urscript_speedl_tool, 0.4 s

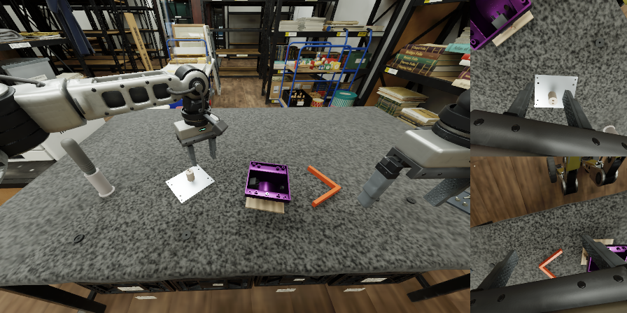R 282 227 164, 0 100 0, -100 0 -2, 110. L -93 303 362, 0 100 -1, -84 -1 -55, 50. Base. Camera 456, 0 64 77, 100 0 0

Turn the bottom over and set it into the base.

speedl(in_tool([0.000, 0.000, 0.000, 0.00, 0.00, 0.00]), a=5) # right
rq_move(0) # right
speedl(in_tool([-0.150, 0.064, 0.117, 0.01, 0.00, -0.61]), a=5) # left
rq_move(139) # left
set_base([0.000, 0.000, 0.000])
